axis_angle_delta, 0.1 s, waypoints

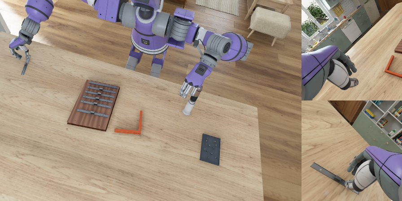R 357 -639 46, 0 0 -100, 36 -93 0, 22, tips 15 28 125, 24 65 126, 6 65 126, -10 40 66. L 490 283 293, 16 -6 -98, -93 34 -17, 15, tips 15 -32 125, 24 -62 126, 7 -62 125, -10 -40 66. Base. Camera 1024 196 902, -59 -5 -81, -26 96 13

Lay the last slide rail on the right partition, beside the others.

right position: 0.7 0.5 -0.8; gripper: 2.2; thumb: 0.0 0.0 0.0; index: 0.0 0.0 0.0; middle: 0.0 0.0 0.0; ring: 0.0 0.0 0.0
left position: 0.0 -0.1 0.1; gripper: 1.5; thumb: 0.0 0.0 0.0; index: 0.0 0.0 0.0; ring: 0.0 0.0 0.0
base: 0.0 0.0 0.0
